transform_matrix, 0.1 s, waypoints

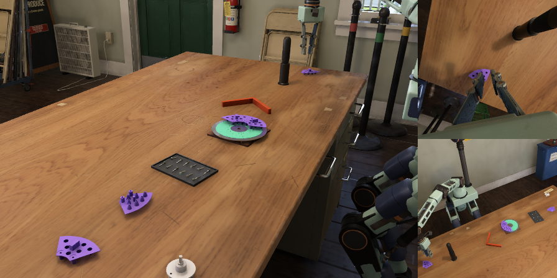R 529 -460 123, -1 0 -100, 76 66 -1, 21. Base. Camera 108 1313 509, 41 -81 -42, -89 -46 1
matrix: -0.655 0.755 -0.007 0.529 0.755 0.655 -0.001 -0.460 0.004 -0.006 -1.000 0.123; gripper: 0.021
base: 0.000 0.000 0.000

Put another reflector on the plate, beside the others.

matrix: -0.589 0.808 -0.005 0.513 0.808 0.589 -0.007 -0.486 -0.002 -0.008 -1.000 0.087
